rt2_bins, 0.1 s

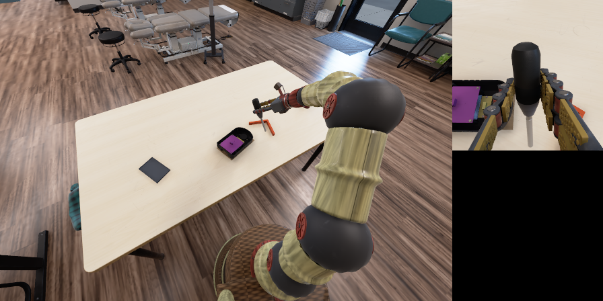R 732 -91 198, 57 48 -67, 65 -76 1, 36. Base. Camera 50 179 794, 58 -8 -81, -13 -99 0

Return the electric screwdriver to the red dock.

0 128 128 128 128 128 128 255 136 109 128
